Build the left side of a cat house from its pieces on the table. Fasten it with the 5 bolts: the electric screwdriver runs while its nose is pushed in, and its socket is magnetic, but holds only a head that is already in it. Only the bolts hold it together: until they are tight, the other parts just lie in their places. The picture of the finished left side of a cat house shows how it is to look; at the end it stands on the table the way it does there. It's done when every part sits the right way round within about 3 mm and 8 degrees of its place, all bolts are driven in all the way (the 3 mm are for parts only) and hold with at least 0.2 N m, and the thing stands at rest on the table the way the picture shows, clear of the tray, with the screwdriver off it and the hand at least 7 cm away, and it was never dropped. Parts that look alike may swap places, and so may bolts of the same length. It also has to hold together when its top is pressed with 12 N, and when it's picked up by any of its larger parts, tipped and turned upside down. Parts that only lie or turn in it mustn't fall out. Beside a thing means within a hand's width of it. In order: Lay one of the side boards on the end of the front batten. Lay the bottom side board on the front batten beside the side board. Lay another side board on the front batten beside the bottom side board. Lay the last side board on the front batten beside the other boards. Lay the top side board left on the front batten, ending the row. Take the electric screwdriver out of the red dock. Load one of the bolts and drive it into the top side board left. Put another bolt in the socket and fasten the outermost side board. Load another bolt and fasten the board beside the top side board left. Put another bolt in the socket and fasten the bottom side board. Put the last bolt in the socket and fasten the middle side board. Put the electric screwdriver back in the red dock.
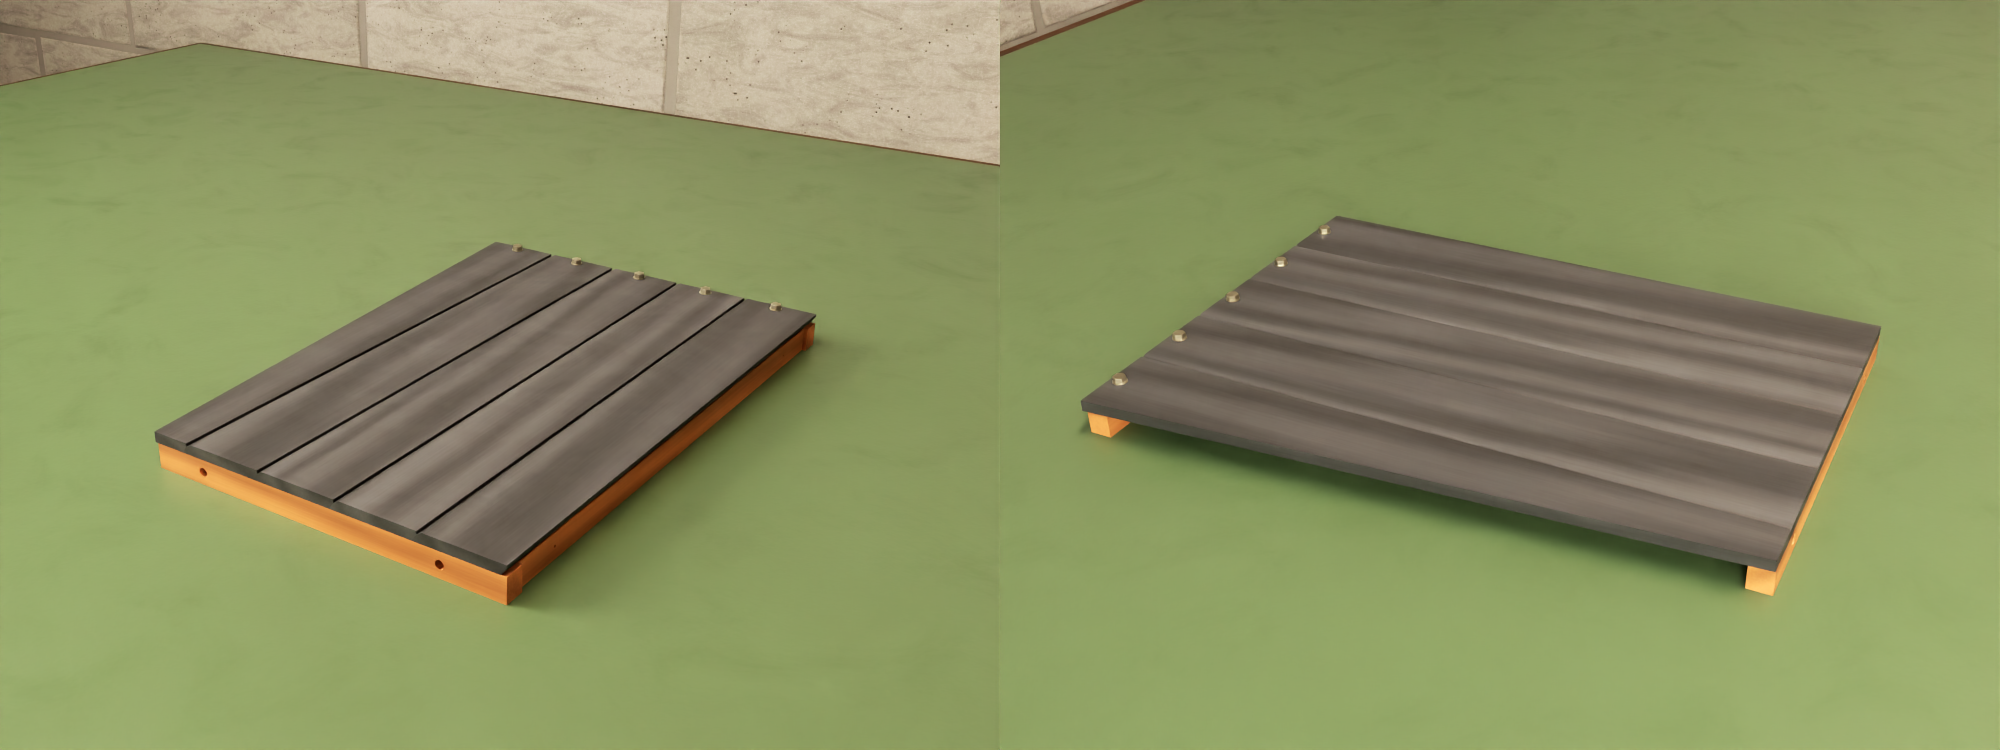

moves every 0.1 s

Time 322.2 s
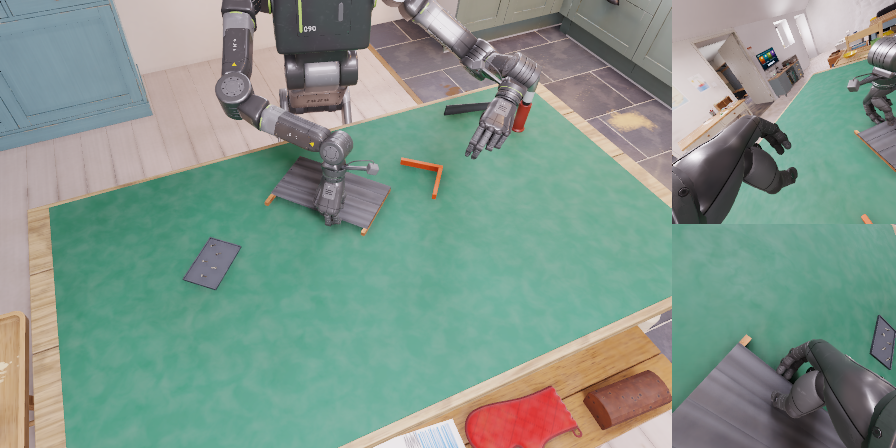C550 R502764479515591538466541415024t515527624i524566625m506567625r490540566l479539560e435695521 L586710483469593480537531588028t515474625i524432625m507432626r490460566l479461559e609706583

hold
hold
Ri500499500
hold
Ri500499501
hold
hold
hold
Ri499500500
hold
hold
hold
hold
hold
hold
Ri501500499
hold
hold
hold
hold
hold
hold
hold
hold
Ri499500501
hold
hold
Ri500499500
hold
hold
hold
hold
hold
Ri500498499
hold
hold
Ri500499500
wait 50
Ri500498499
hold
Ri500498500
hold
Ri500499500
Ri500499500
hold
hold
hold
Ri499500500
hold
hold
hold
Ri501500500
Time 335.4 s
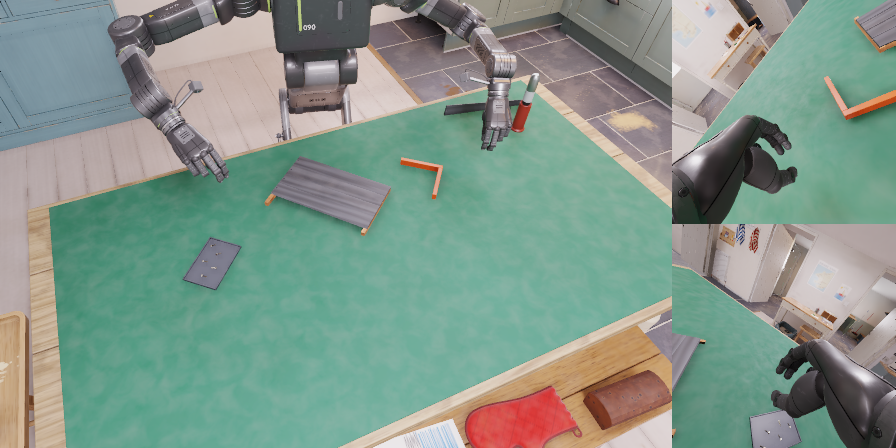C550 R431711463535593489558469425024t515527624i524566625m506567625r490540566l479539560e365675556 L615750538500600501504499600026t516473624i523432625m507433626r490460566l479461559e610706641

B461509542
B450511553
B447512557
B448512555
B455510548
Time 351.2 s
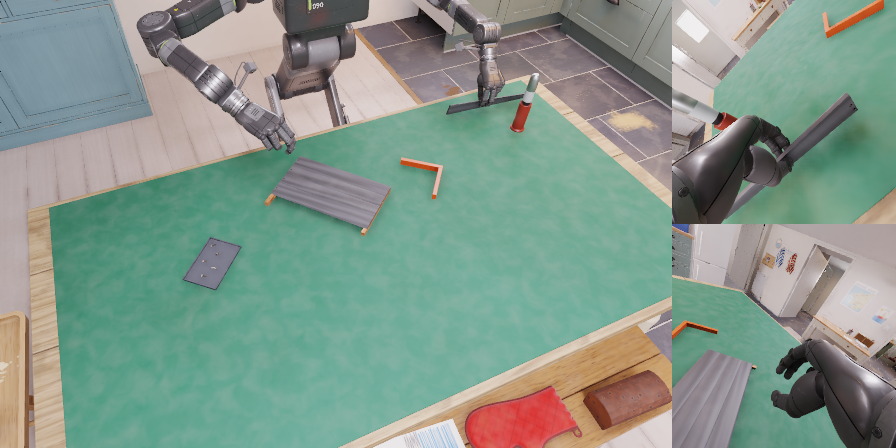C550 R468711487537593497575469441024t515527624i524566625m506567625r490540566l479539560e381675561 L629762605499600501479499598001t516459622i523442624m505444624r490457556l479459551e596710701

hold
hold
hold
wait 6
Lt499488496
hold
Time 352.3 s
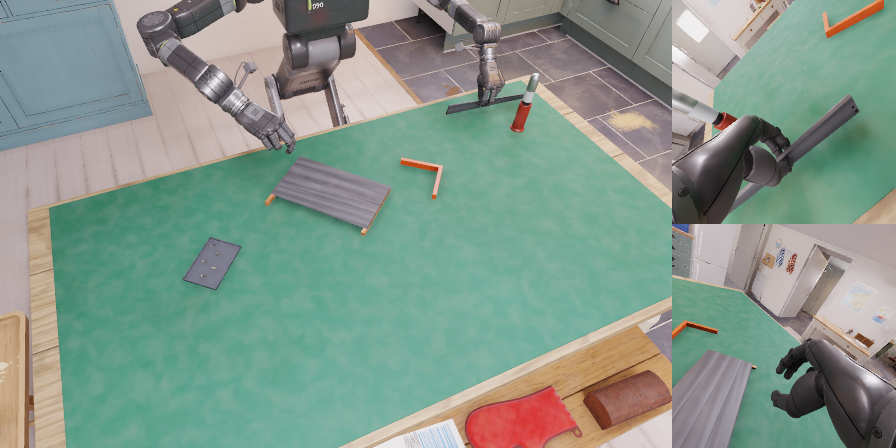C550 R468711487537593497575469441024t515527624i524566625m506567625r490540566l479539560e381675561 L629762605499600501479499598001t516459622i524443624m505444624r490457556l479459551e596710701

hold
Lm500508497
Lt500487495
hold
Li498507498
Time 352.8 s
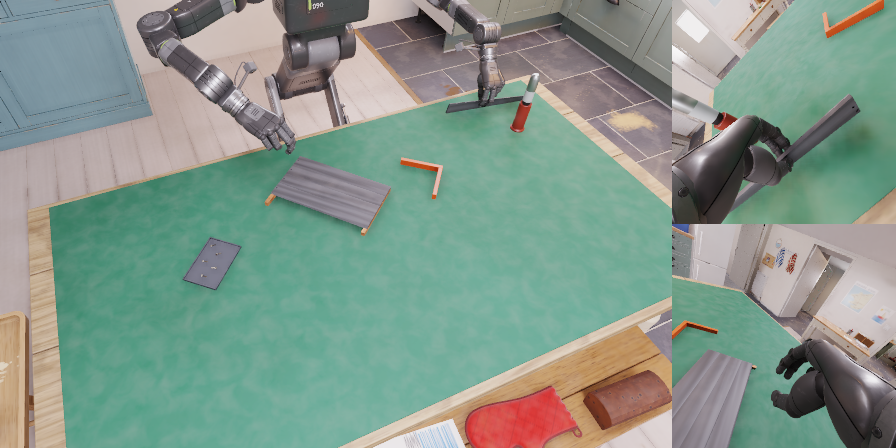C550 R468711487537593497575469441024t515527624i524566625m506567625r490540566l479539560e381675561 L629762605499600501479499598000t515459623i524443624m506444625r490457556l479459551e596710701

hold
hold
hold
hold
R503500502503501500500 L500498500
R506500505507502500500t500499500i500501500 L500496500
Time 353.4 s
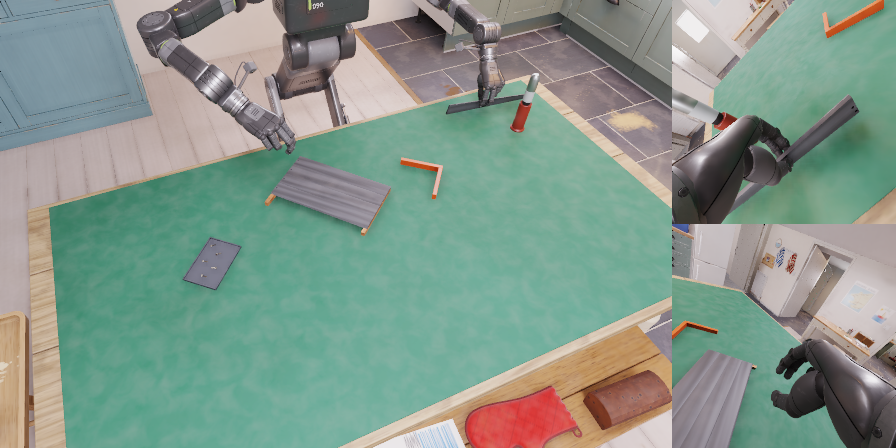C550 R468711487537593498574469440024t515527624i524566625m506567625r490540566l479539560e381675561 L629761605499600501479499598000t515459623i523443625m506444625r490457556l479459551e596710701

R513501509515504499500 L500491499
R519503513522506498500m500501500 L501485499
R523504516528508498500 L501477499499501501500
R523505518530509498500t500499500 L501469500497502501500
R524506519531509499500 L498460499493506502500
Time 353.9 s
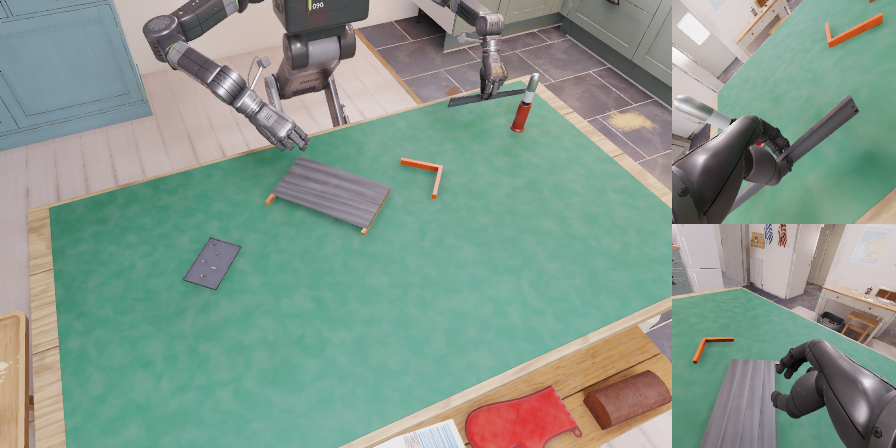C550 R477712495541586529566493425026t515526624i524567626m506568625r490540566l479539560e387675556 L629753605499600499481500598000t515459623i523443625m506444625r490457556l479459551e598707702

R524507521531509499500i500501500 L494453497489510503500
R524506520531509499500 L487452491485515505500
R524506521531510498500t500499500m500501500e514502491 L480455485482517506500
R525506521531510499500 L472462479479519506500
R525506521531509499500i500501500 L467470475478519506500
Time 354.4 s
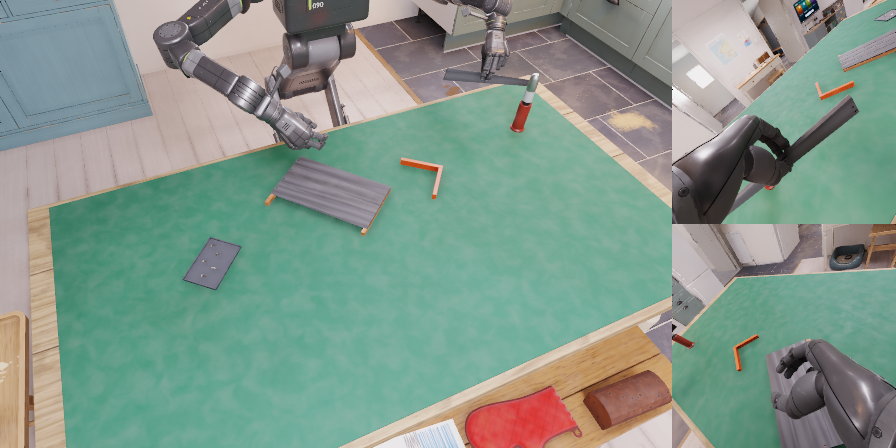C550 R490714507551560562554534423028t515525624i524568626m506569625r490540566l479539560e394677550 L620730598488596474504526596000t515459623i523443625m506445625r490457556l479459551e597707703

R524507521530509499500 L463479470479519506500
R523507522531509499500t500499500m500501500 L461484466480518505500
R523507521531510499500 L459488465481517505500
R524507521531509499500 L458490465482516505500
R525508523530509500500e510511497 L457491465483516505500m500507496
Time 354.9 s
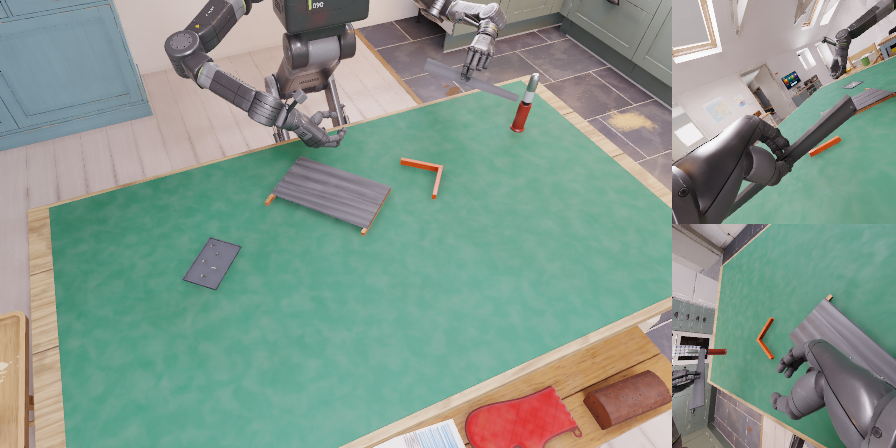C550 R503716519563521575544570443030t515524624i524569626m506570625r490540566l479539560e401683548 L599721582468581451527558577000t515459623i522443625m506445625r490457556l479459551e594719691

R525508524530509500500t500499500i500501500m500501500 L456492465483515505500
R525507524531510500500 L457493466482515505500
R524506524531509500500 L458493467482515504500
R524505525530509500500 L458493467482515504500
R524505524529509500500 L457492465482515504500
